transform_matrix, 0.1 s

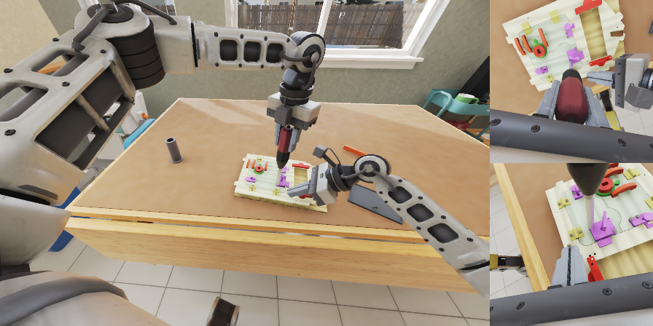R 461 -4 60, 1 70 -71, 100 -5 -3, 2. L 501 47 200, 1 -1 -100, -42 -91 0, 34. Base. Head 20 42. Camera 118 28 459, 70 25 -67, 34 -94 0
right matrix: 0.055 0.998 0.009 0.461 0.712 -0.046 0.701 -0.004 0.700 -0.032 -0.713 0.060; gripper: 0.002
left matrix: 0.907 -0.421 0.012 0.501 -0.421 -0.907 -0.006 0.047 0.014 0.000 -1.000 0.200; gripper: 0.034
base: 0.000 0.000 0.000
head: 0.342 0.732

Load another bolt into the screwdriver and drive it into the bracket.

right matrix: 0.001 1.000 0.002 0.459 0.705 -0.002 0.710 -0.001 0.710 0.001 -0.705 0.044; gripper: 0.000
left matrix: 0.906 -0.423 0.011 0.502 -0.423 -0.906 -0.009 0.047 0.014 0.004 -1.000 0.194; gripper: 0.000
